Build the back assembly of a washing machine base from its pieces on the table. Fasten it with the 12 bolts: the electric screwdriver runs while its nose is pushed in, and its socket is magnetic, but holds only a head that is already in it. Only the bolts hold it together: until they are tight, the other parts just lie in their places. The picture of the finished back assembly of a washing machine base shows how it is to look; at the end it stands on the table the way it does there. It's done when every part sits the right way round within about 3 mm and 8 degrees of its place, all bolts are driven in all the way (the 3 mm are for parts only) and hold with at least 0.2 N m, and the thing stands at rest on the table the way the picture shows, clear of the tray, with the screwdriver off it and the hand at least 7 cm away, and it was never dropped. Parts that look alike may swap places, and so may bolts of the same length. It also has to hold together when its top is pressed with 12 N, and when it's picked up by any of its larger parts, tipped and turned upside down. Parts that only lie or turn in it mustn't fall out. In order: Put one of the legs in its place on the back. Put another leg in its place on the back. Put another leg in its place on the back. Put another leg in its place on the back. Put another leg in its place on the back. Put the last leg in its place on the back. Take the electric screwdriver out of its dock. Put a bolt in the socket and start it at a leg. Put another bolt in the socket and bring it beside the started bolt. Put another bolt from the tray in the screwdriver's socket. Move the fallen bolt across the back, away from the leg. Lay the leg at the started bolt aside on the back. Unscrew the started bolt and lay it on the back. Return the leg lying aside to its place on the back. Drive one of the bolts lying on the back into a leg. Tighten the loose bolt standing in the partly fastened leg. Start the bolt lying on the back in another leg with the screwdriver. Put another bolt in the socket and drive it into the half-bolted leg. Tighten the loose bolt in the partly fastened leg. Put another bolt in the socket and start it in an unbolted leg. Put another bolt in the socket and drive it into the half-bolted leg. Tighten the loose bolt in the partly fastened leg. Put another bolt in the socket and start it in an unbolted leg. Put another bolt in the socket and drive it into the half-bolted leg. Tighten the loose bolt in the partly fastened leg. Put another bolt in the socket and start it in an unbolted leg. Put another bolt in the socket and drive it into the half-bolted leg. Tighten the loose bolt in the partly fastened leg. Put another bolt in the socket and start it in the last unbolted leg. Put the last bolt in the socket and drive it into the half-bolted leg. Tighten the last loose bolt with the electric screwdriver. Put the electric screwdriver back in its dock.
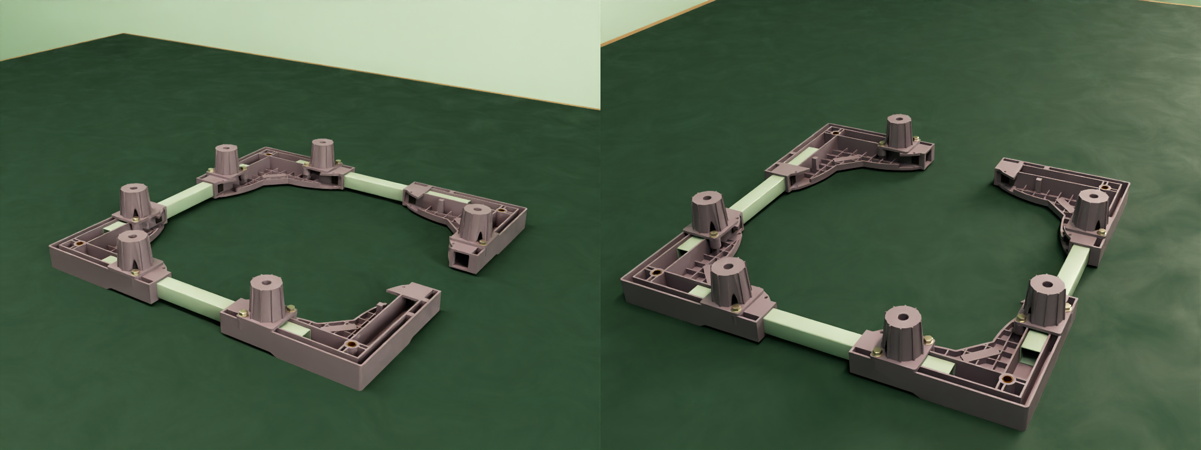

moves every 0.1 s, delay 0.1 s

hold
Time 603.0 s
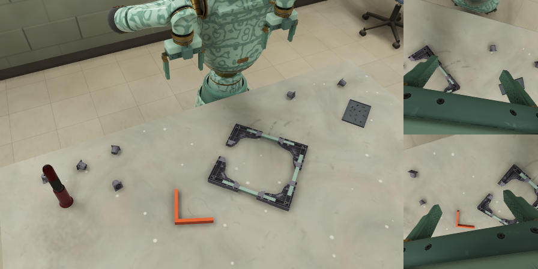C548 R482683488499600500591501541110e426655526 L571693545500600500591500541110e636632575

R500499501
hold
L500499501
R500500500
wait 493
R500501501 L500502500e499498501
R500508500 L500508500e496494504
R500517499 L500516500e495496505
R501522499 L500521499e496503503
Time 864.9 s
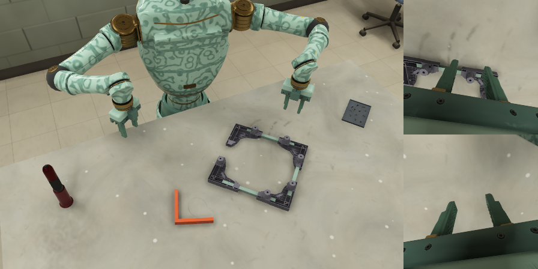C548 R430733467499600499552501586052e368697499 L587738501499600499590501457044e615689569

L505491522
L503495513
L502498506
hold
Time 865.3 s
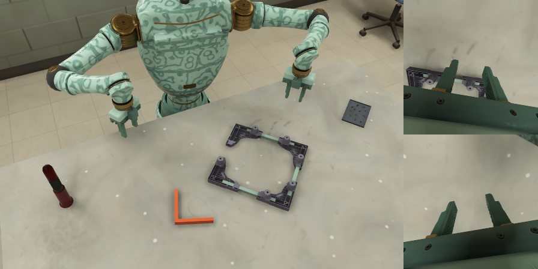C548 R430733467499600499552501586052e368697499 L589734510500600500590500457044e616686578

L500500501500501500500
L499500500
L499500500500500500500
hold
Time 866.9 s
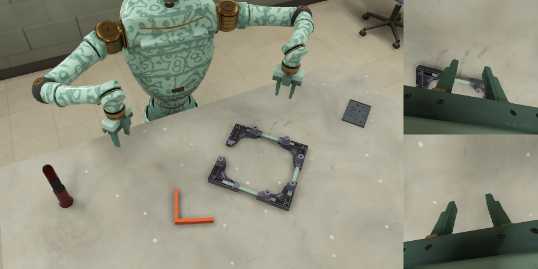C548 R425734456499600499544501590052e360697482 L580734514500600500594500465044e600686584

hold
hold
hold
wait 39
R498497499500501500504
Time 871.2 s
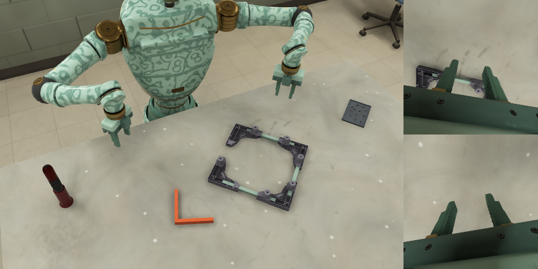C548 R425733456499600499544501590052e360697482 L580734514500600500594500465044e601686584

R495493496500504500500
R489486491500508500500
R482479484500512500500
R478473480500515500503
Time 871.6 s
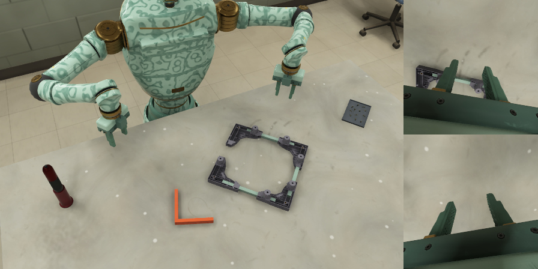C548 R422729453499600500551501586056e359695483 L580734514500600500594500465044e601686584

R475469479500518500500
R473466478500519500504
R473465477500519500500e496475503
R472466476500520500500e497471503
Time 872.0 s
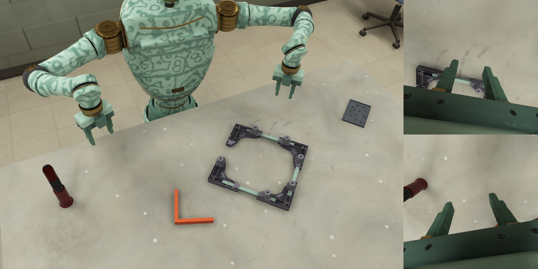C548 R411715443499600500572500569063e356686484 L580734514500600500594500465044e601686584

R471471475499520501500
R470479474499522501503e500482501
R468488472500523500500
R466496470500524500500
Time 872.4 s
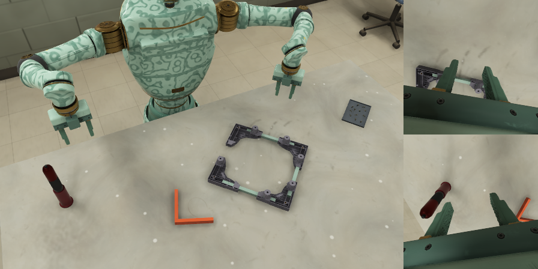C548 R398704432499600501591500542066e355676485 L580734514500600500594500465044e601686584

R464503468499525501500
R465507470499524501500
R469507473499522501500
R475505478499518501500
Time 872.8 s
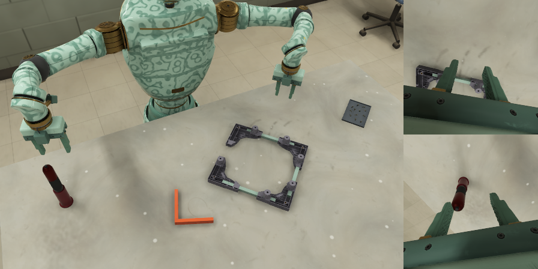C548 R382705419500600501600500507066e358675483 L580734514500600500594500465044e601686584

R483504485499513501500
R490502491499507501500
hold
hold
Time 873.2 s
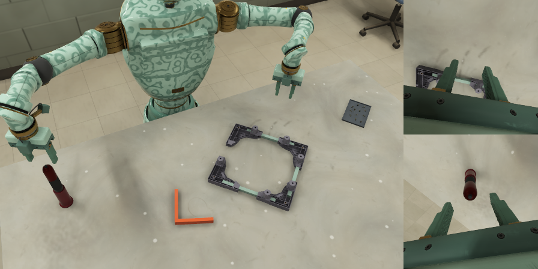C548 R376707413499600501599501490066e362674480 L580734514500600500594500465044e601686584

R500500501
hold
hold
hold
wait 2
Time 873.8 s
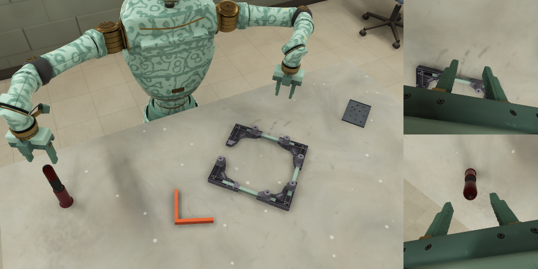C548 R376707413499600501600501490066e362675480 L580734514500600500594500465044e601686584

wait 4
R500501500
R499503500
R499508500
R498514500
R499520499
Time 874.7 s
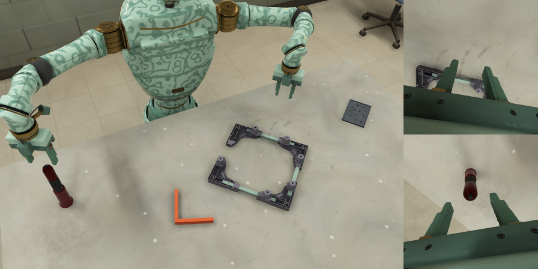C548 R376709412499600501600501490066e361676480 L580734514500600500594500465044e601686584

R499524499
R500527500
R499528501
R498527501
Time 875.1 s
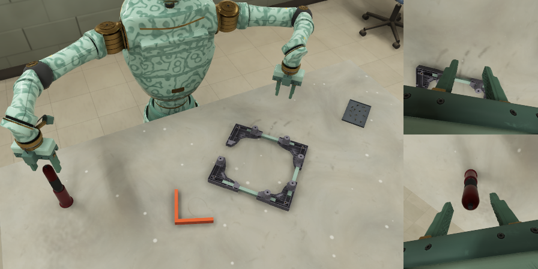C548 R375719412499600501600501490066e360680481 L580734514500600500594500465044e601686584

R499524501
R500518501
R500511500
R500505500
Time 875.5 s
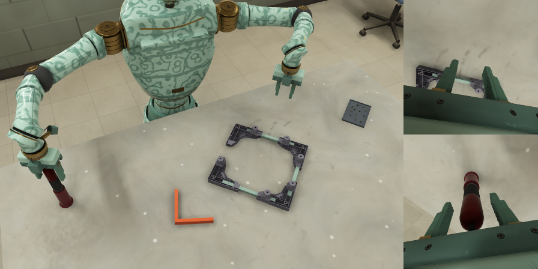C548 R375730412499600501600501490066e358685482 L580734514500600500594500465044e601686584

hold
R500500501
R500500501500500500460
R500500500500500500460
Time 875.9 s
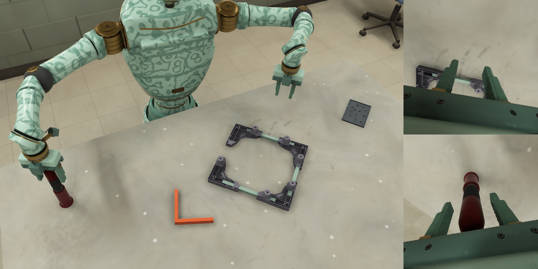C548 R375731412499600501600501490066e358685482 L580734514500600500594500465044e601686584

R500499500500500500460
R499499501500500500468
hold
hold
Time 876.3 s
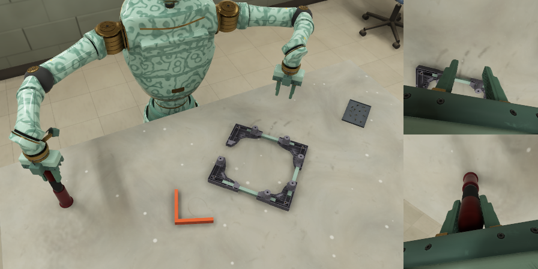C548 R375731412500600501600501490032e358686482 L580734514500600500594500465044e601686584

hold
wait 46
R499498501
R499493501
R498485501
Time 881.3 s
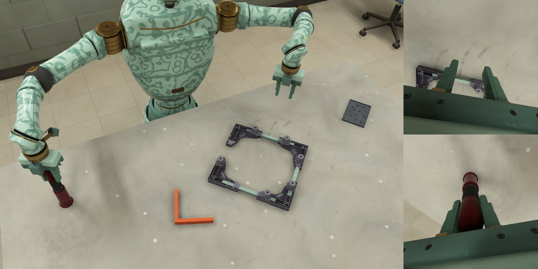C548 R375731412500600500600500490032e358686482 L580734514500600500594500465044e601686584

R499475501
R501468501
R502464500
R502462500
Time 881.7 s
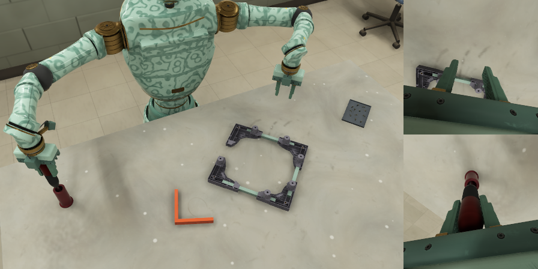C548 R375722412499600501600501490032e359682482 L580734514500600500594500465044e601686584

R504463501
R509467504500498500500
R518475509500494500500
R527483513500492500500
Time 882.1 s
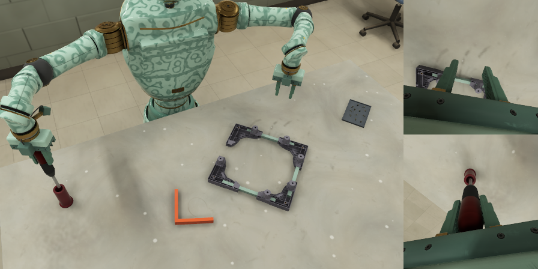C548 R377707413499600501600501491032e362675480 L580734514500600500594500465044e601686584

R536491517500490500500
R542496520500487500500
R544497520501486500500
R544497520501487499500
